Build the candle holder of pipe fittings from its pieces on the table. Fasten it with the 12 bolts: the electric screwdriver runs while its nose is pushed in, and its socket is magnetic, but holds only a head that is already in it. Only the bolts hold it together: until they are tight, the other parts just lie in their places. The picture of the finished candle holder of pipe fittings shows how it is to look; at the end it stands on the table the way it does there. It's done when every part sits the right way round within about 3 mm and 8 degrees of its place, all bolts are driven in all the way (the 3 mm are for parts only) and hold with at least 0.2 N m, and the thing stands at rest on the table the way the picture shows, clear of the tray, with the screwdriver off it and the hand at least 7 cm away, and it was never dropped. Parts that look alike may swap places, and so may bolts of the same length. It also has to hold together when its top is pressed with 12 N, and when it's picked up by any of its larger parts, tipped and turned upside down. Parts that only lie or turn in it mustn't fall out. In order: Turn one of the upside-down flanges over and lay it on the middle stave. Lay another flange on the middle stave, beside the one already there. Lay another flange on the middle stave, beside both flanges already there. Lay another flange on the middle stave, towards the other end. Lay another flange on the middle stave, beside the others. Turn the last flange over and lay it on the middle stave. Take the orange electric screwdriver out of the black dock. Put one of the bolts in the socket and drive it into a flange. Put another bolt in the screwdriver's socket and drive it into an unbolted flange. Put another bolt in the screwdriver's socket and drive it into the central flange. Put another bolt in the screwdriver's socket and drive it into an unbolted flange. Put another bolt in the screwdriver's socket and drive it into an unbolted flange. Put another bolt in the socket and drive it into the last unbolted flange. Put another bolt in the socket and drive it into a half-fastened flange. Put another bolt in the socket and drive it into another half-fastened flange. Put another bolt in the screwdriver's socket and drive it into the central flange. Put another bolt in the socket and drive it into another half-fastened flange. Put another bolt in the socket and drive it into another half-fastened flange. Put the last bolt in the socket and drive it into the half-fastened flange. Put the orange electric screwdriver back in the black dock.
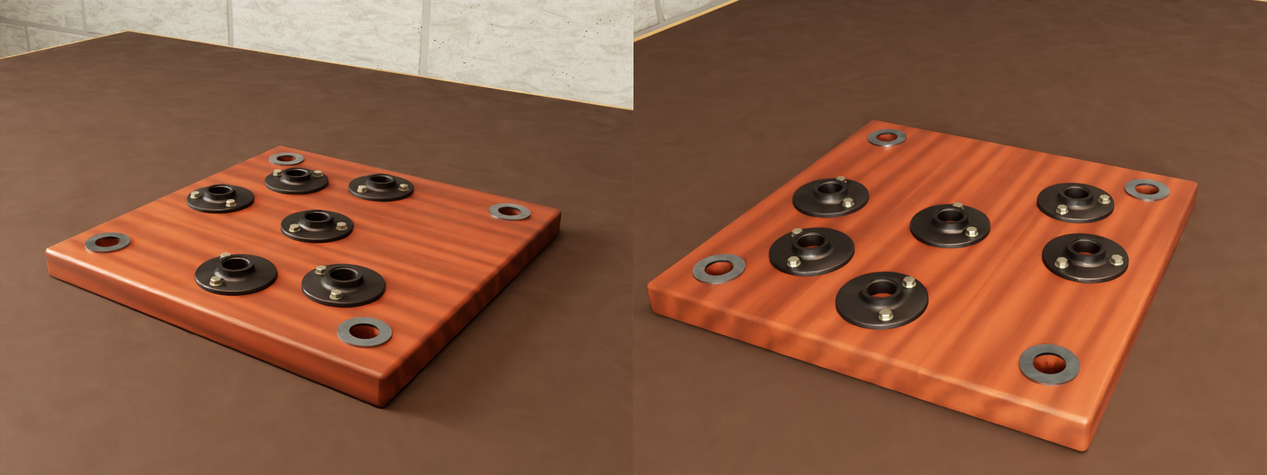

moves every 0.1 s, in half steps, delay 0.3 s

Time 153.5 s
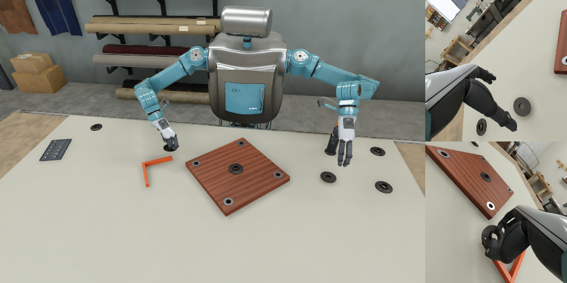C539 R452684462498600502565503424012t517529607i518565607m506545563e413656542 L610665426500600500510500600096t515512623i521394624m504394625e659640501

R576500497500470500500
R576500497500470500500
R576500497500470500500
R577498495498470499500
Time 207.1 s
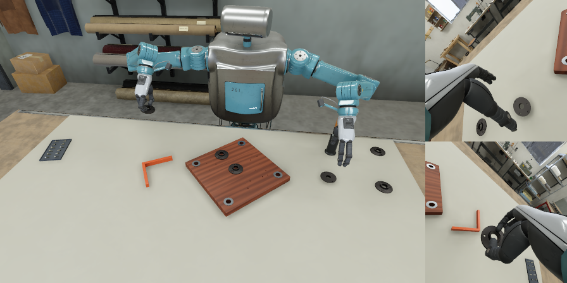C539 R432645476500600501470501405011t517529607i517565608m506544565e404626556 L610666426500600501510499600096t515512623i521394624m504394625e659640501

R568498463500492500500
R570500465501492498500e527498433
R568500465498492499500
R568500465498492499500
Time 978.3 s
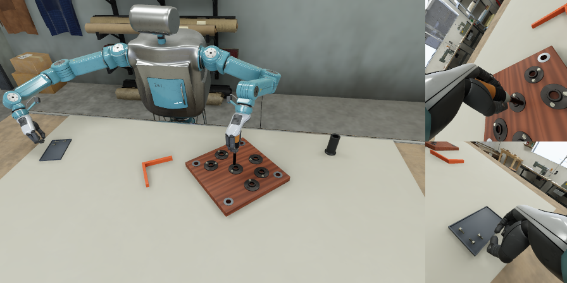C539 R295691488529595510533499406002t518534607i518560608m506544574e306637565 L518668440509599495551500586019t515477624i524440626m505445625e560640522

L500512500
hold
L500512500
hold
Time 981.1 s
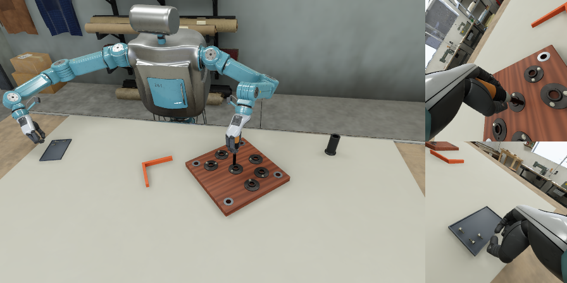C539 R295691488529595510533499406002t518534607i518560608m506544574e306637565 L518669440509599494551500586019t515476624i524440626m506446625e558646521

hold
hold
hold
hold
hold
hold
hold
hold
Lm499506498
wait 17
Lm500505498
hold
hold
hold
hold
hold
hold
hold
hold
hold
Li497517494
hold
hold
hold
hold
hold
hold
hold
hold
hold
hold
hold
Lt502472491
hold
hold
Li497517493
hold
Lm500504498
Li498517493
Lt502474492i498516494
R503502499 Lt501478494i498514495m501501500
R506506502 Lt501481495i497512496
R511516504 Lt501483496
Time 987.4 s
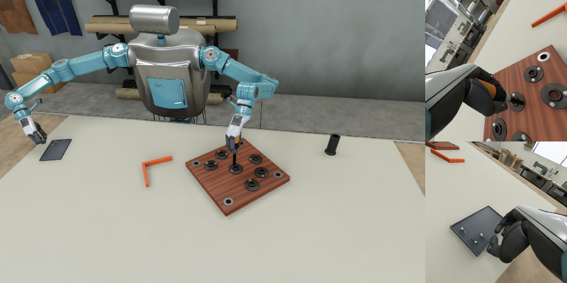C539 R297693489529595510533499406002t518534607i518560608m506544574e305638566 L518669440509599494551500586019t515477624i524440626m506446626e558646521

R508522502 L500504500
R503518499 L500502500t501487497
R503516499 L500502500m500501500
R500510500 L501502503
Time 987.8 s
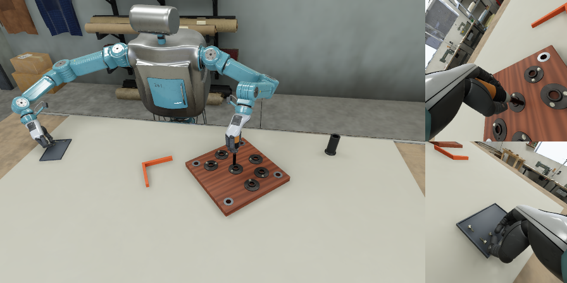C539 R301699490529595510535499406002t518534607i518560608m506544574e305639568 L517669440509599494551500586020t514477624i524440626m506445625e558646521

R500508500
L500502500m500501500
hold
R500508500t500501500
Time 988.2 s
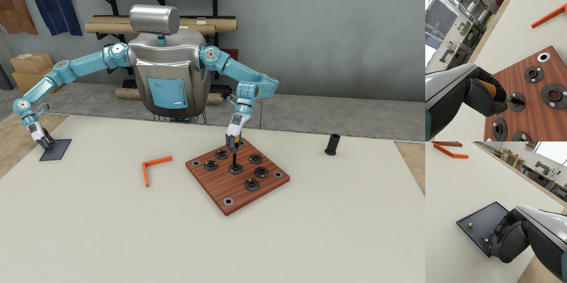C539 R301701489529595510534499406002t518535606i518560608m506544574e305640568 L518668440509599494551500586020t514477624i524440626m506445625e558646521

Ri500498499m500500499
R500508500500498500500t500504498i501496498m500500497
Rt500505498i501495498 Lt501487498
Rm500500497
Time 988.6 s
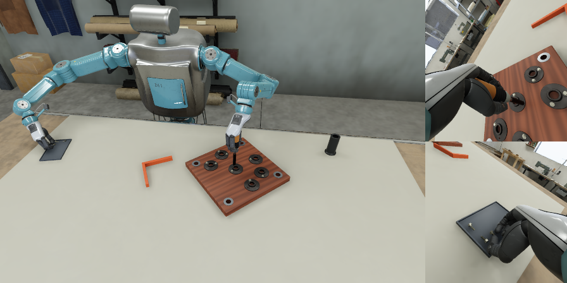C539 R301701489529595510535499406002t518535606i518559608m506544574e305640568 L518668440509599494551500586020t514477624i524440626m506445626e558646521

Ri500497499m500500497
R500506500500500500500t499503500m500500497
R500500500i500498500m500500497 L500500500500500500500t502487497
Rt499503500i500498500m500500497
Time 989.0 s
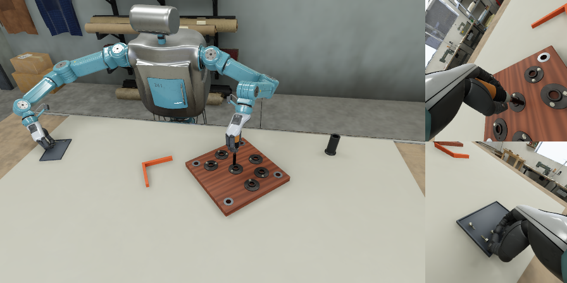C539 R301702489529595510535499406000t519539604i519555606m506544571e306641567 L518668440509599494551500586020t514477625i524440626m506445626e558646521

Rt499503499i500497499m500500497
Rt500504499i501496499m500500497
Rm500500497
R498496499
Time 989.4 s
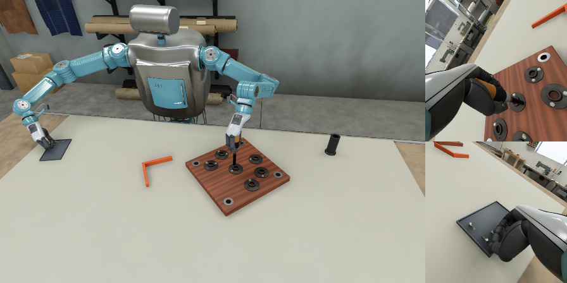C539 R301701489529595510535499406000t519540605i519554606m506544567e305641568 L518668440509599494551500586020t515477625i524440626m506445626e558646521

Rt500504498m500501498
R500504500
R502508501
R503508499
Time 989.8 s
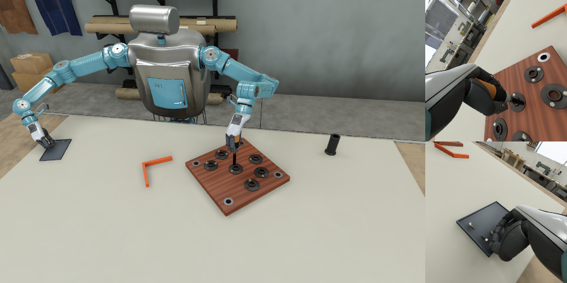C539 R301701489529595510535499406000t519540606i520554607m506544564e305640567 L518668440509599494551500586020t515477625i524440626m506445626e558646521

R503510499
hold
hold
hold
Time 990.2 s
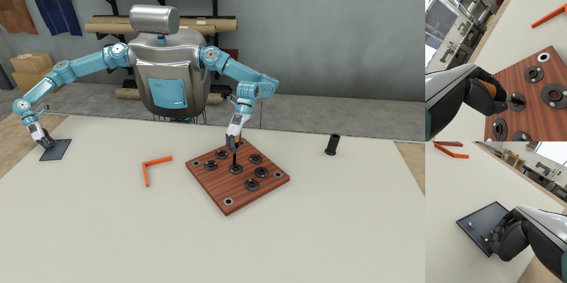C539 R301701489529595510535499406000t519540605i520554607m506545563e306641567 L518668440509599494551500586020t515477625i524439626m506445626e558646521

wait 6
R500506500t500503499
R500502500i500497499
R502494501i500498499
R501484503
R499476502t500502499 L500500500
R500476500m500500501
R500486500
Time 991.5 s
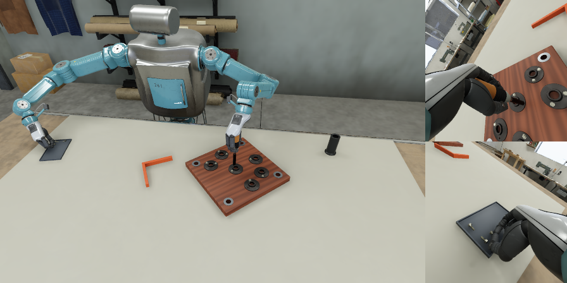C539 R301701489529595510535499406000t519540605i519554607m506545563e305640567 L518668440509599494551500586020t515477625i524440626m506445626e558646521

hold
Lt502487497
hold
hold
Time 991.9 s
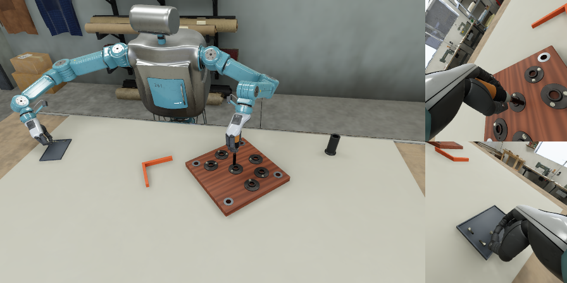C539 R301697490529595510535499406000t519540605i519554607m506545564e305639569 L518668440509599494551500586020t515477625i524440626m506445626e558646521

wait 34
Rt501502499
hold
R503496499 L500498500
R505490497501500498500 L500496500
R514476496502500492500t500502499 L498490499
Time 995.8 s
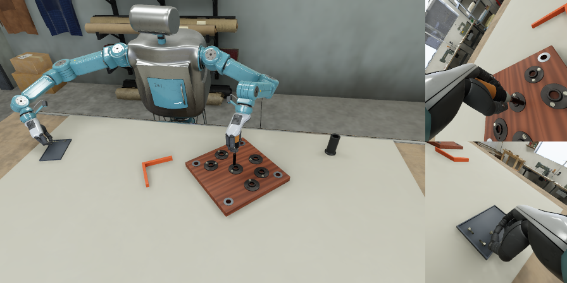C539 R301697490529595510535499406000t519540605i519554607m506545564e305639569 L518668440509599494551500586020t515477625i524440626m506445626e558646521

R526464491506500487500 L498482499
R543452484508500480500 L500470500
R557446478512498474500 L498462499
R571448474513498471500 L494454500
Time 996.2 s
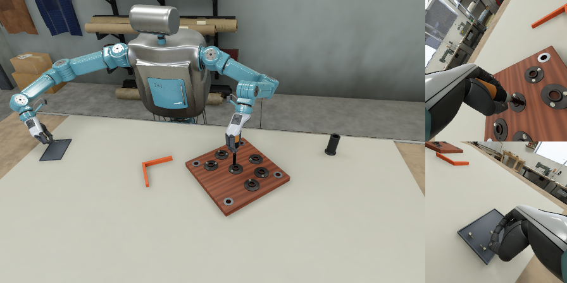C539 R303693489532594511535499406000t519540606i519554607m506545564e305638568 L517668440509599494551500586020t515477625i524440626m506445626e558646521

R580456473514498469500 L483450501
R586466472515500467500e510504468 L463450503500502500500
R591472472514500469500 L444452504500504500500
R593474470512498468500 L425454504500506500500
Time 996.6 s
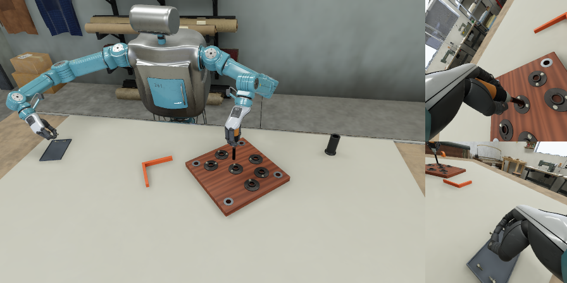C539 R317682484550585519536500407000t519540606i519554607m506545564e306638563 L517659440509599494551500586020t515477625i524440626m506445626e557644518

R594474468512498468500 L412452506499506502500
R592474468515500467500 L405454508499506502500
R593476470515500467500 L406454506500508500500
R593476470514500469500e523516465 L403454508500508500500
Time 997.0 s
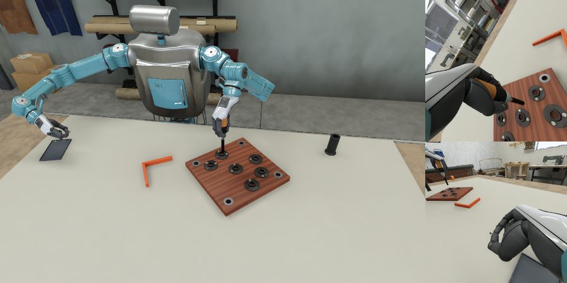C539 R338675478568568527537500407000t519540606i519554607m506545564e309640556 L503649441509599494554500584020t515477625i524440626m506445626e551643510

R593474470512500468500 L401452507499506502500
R595474471512498468500 L403452509499506502500
R595478471514498469500e537538463 L405454508499508502500e440460463
R594478468514500469500e542546465 L405454508499508502500e445450468
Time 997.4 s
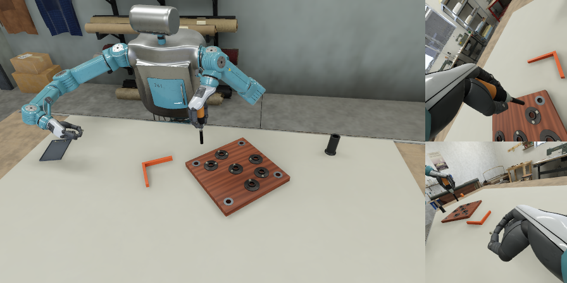C539 R358668471581547534538501407000t519540605i519554607m506545564e313644548 L483639443508599493558501581020t515477625i524440626m506445626e538639498

R595478471514500469500e550550467 L405454508499506502500
R595476471514500469500 L403454508497506501500
R592474472512500468500e560548468 L403452508497506501500
R591474472512500468500 L405452510499506502500
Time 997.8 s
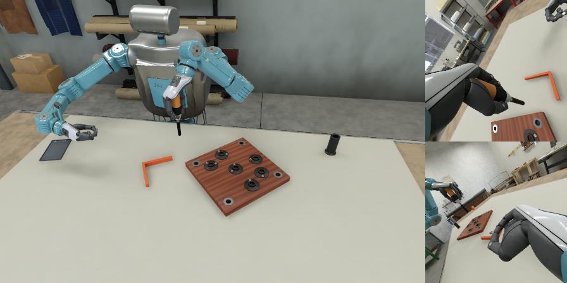C539 R379662464589523539539501408000t519540605i519554607m506545564e321651539 L462630445507600493562501578020t515477625i524440626m506445626e524631490

R588476473513500471500 L405454510499508502500
R576476478512500476500e560532477 L405456510499508502500
R559482485508500482500 L403454509497506501500e427444505
R537490490506500487500e528514492 L405454508497506501500e439428514
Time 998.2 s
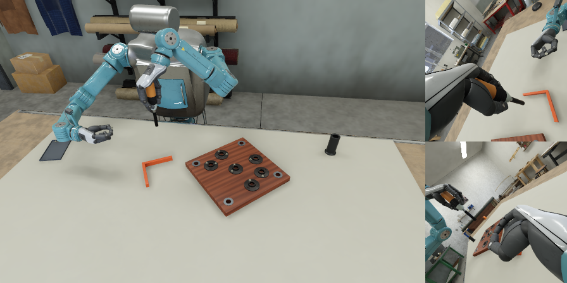C539 R399656458591498540540500409000t519540605i519554607m506545564e334661532 L441620447506600492566502575020t515477625i524440626m506445626e507621485

R516494495 L412454508499506502500e441430521
R506494500501502498500e506496500 L427458506499506504500
L442472503
L465478504
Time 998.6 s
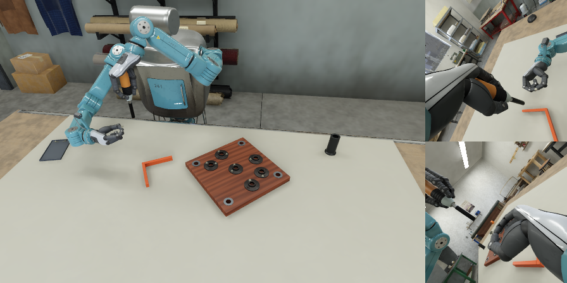C539 R409652454590484540541501409000t519540605i519554607m506545564e343666527 L421610449505599491569502572020t515477625i524440626m506445626e491609487

R500506500500500500500 L485494502499502502500
L495498496
R500498500
L499496502498500499500
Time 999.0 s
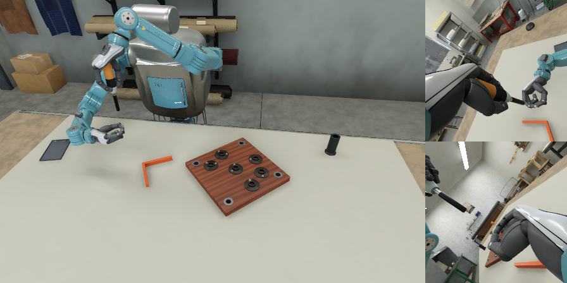C539 R410651455590484540540501408000t519540605i519554607m506545564e344666528 L410605450504600491571503571020t515477625i524440626m506445626e480599491

L500498500
hold
hold
hold
